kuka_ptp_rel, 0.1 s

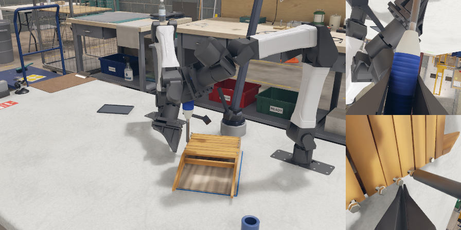R joints 48 -7 141 10 108 103, 311 -40 44, 61 20 -77, 66 41 63, 3. L joints 36 -7 104 36 42 -35, 293 -1 225, -4 -89 -46, 100 -4 -1, 37. Camera 1150 657 618, -71 -59 -38, -64 77 -2

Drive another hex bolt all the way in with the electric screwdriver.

L: PTP_REL {A1 0.00, A2 -0.39, A3 0.00, A4 0.00, A5 0.00, A6 0.00}
L: GRIP(27.2)
